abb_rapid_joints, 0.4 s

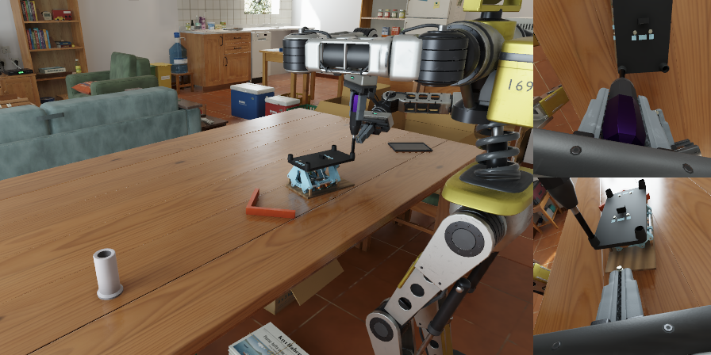R joints 21 46 -33 93 -69 68 -76, 405 -138 116, -2 89 -45, 100 -3 -9, 2. L joints 88 12 -87 103 -92 93 -29, 361 -26 226, 1 0 -100, 86 -51 0, 32. Torso joints 437. Base. Camera -271 1029 520, 63 -67 -38, -73 -69 1
T_ROB_R: MoveAbsJ [20.6,45.9,-33.3,92.7,-69.0,68.1,-75.6], vmax, fine, tool0;
T_ROB_R: g_MoveTo 1.8;
T_ROB_L: MoveAbsJ [87.7,11.5,-87.1,102.7,-91.6,93.3,-29.5], vmax, fine, tool0;
T_ROB_L: g_MoveTo 32.3;
Set_torso [437.4];
Set_base [0.0,0.0,0.0];

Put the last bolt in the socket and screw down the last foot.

T_ROB_R: MoveAbsJ [18.8,35.1,-34.0,91.0,-66.9,63.8,-83.3], vmax, fine, tool0;
T_ROB_R: g_MoveTo 0.0;
T_ROB_L: MoveAbsJ [87.5,11.5,-87.4,102.6,-91.9,93.1,-29.4], vmax, fine, tool0;
T_ROB_L: g_MoveTo 22.0;
Set_base [-0.2,0.0,0.0];
